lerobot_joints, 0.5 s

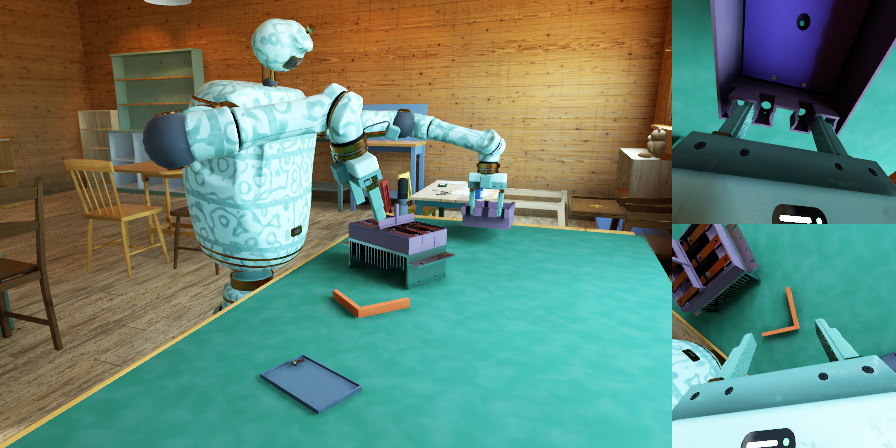R joints 96 68 -77 118 129 -90 31, 456 -235 251, 12 41 -90, 73 -66 -20, 81. L joints 99 48 -105 56 130 -90 -57, 597 427 117, 1 -8 -100, 100 0 1, 71. Torso joints 281. Base. Camera 800 -1144 445, -41 88 -23, 91 41 -1
{"right_j1.pos": 95.8, "right_j2.pos": 68.0, "right_j3.pos": -77.5, "right_j4.pos": 118.2, "right_j5.pos": 129.0, "right_j6.pos": -89.6, "right_j7.pos": 30.6, "right_grip.pos": 74, "left_j1.pos": 98.8, "left_j2.pos": 47.5, "left_j3.pos": -105.0, "left_j4.pos": 56.4, "left_j5.pos": 129.6, "left_j6.pos": -90.4, "left_j7.pos": -56.8, "left_grip.pos": 65, "t1.pos": 280.7, "forward.pos": 0.0, "left.pos": 0.0, "turn_left.pos": 0.0}

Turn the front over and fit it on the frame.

{"right_j1.pos": 82.3, "right_j2.pos": 66.3, "right_j3.pos": -70.5, "right_j4.pos": 114.0, "right_j5.pos": 137.7, "right_j6.pos": -69.9, "right_j7.pos": -12.0, "right_grip.pos": 74, "left_j1.pos": 102.7, "left_j2.pos": 49.2, "left_j3.pos": -98.0, "left_j4.pos": 58.7, "left_j5.pos": 146.6, "left_j6.pos": -99.5, "left_j7.pos": -52.9, "left_grip.pos": 55, "t1.pos": 281.8, "forward.pos": 0.1, "left.pos": 0.0, "turn_left.pos": 0.0}
